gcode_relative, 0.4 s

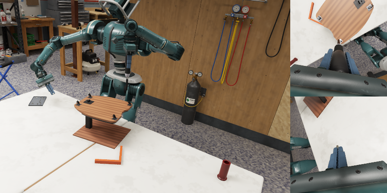R 465 -234 121, -6 63 -77, 90 -30 -31, 2. L 396 324 439, 1 0 -100, -71 -70 -1, 35. Base. Camera 1405 1003 808, -80 -44 -41, -52 85 10

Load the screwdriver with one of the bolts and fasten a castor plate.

T1 G91 G1 X-2.4 Y50.7 Z20.3 A11.0 B-5.6 C5.3 S0.0
T2 G91 G1 X16.4 Y-95.2 Z-5.4 A0.0 B0.0 C0.0 S20.4
